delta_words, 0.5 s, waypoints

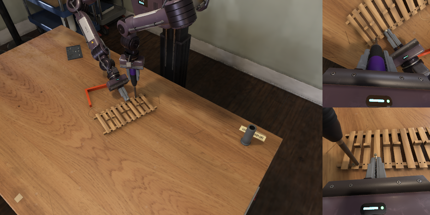R -179 928 891, 50 57 -65, -79 0 -61, 2. L -132 800 912, 0 100 0, -99 0 12, 31. Base. Camera 964, 1 75 66, 100 -1 0

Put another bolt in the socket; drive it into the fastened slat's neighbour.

R down 8 away 1 close 2 L right 1 down 3 tipaway 0 close 31 B500500500
